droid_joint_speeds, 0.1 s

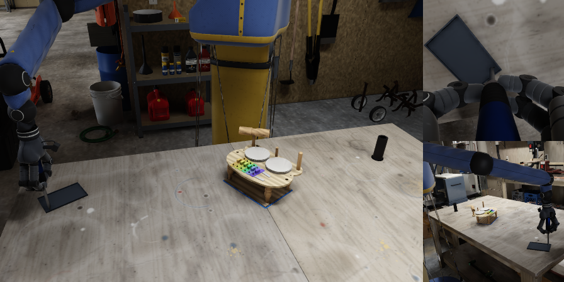R joints 74 39 -94 59 -69 -5 95, 919 -449 103, 4 0 -100, 97 25 4, 11, tips 0 -19 157, 15 14 159, -15 13 159. Torso joints 894. Base. Camera 1640 344 793, -83 -24 -50, -28 96 0

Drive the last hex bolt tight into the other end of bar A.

[-0.09, 0.01, 0.20, 0.02, -0.09, -0.17, 0.85, 1.00, 0.000, 0.000, 0.000, 0.000, 0.000, 0.000, 0.000, 0.000, 0.000, 0.000, 0.000, 0.000, 0.00]
